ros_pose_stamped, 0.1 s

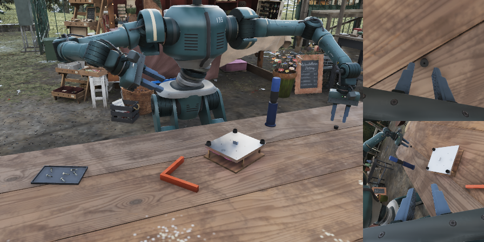R 394 -273 281, 0 87 -50, 71 -35 -61, 30. L 394 514 48, 0 0 -100, -70 -71 0, 34. Base. Camera 1269 -522 557, -86 31 -41, 34 94 0
right_pose: {position: {x: 0.3939, y: -0.2732, z: 0.2807}, orientation: {x: -0.800, y: -0.332, z: -0.193, w: 0.461}}
right_gripper: {position: 0.0301}
left_pose: {position: {x: 0.3942, y: 0.5137, z: 0.0477}, orientation: {x: -0.925, y: 0.379, z: 0.002, w: 0.001}}
left_gripper: {position: 0.0341}
base: {forward: 0.0000, left: 0.0000, turn_left: 0.000}

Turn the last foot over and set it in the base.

right_pose: {position: {x: 0.3938, y: -0.2732, z: 0.2807}, orientation: {x: -0.800, y: -0.333, z: -0.193, w: 0.461}}
left_pose: {position: {x: 0.3949, y: 0.5135, z: 0.0343}, orientation: {x: -0.925, y: 0.379, z: 0.001, w: 0.003}}
left_gripper: {position: 0.0371}
base: {forward: 0.0000, left: -0.0001, turn_left: 0.000}
